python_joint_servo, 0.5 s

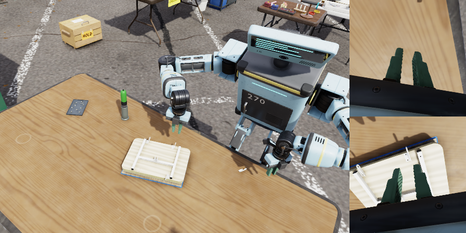R joints 93 63 -70 117 81 -94 36, 439 -311 154, 0 0 -100, -28 96 -1, 20. L joints 109 46 -102 132 77 -81 -40, 352 171 110, 0 1 -100, -80 60 1, 18. Torso joints 427. Base. Camera 1291 190 1094, -65 -39 -65, -57 82 7
right.servo_j([1.615, 1.092, -1.230, 2.039, 1.408, -1.647, 0.627])
right.gripper.move(0.020)
left.servo_j([1.907, 0.802, -1.773, 2.300, 1.343, -1.417, -0.698])
left.gripper.move(0.018)
torso.move(0.427)
base.move(0.000, 0.000, 0.000)

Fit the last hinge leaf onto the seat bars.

right.servo_j([1.596, 1.219, -1.204, 2.171, 1.453, -1.646, 0.657])
left.servo_j([1.902, 0.564, -1.837, 2.260, 1.301, -1.384, -1.250])
